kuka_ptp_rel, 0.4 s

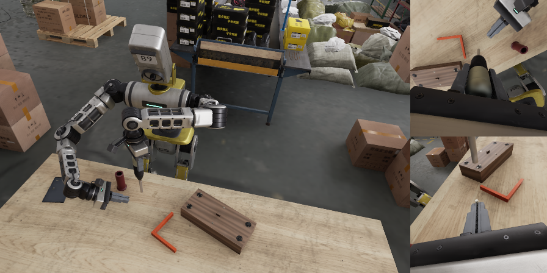R joints 61 30 -71 71 -52 71 -90, 462 -13 130, -30 84 -45, 93 37 8, 2. L joints 119 19 -98 83 -62 96 19, 446 54 347, -1 0 -100, -70 -72 1, 36. Torso joints 384. Base. Camera 1074 384 1077, -75 -11 -65, -20 98 7

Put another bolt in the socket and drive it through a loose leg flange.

R: PTP_REL {A1 -0.36, A2 -5.26, A3 0.74, A4 -0.88, A5 2.43, A6 -2.38, A7 5.28}
R: GRIP(0.1)
L: PTP_REL {A1 -0.10, A2 -0.02, A3 -0.09, A4 0.24, A5 -0.20, A6 -0.21, A7 -0.01}
L: GRIP(25.6)
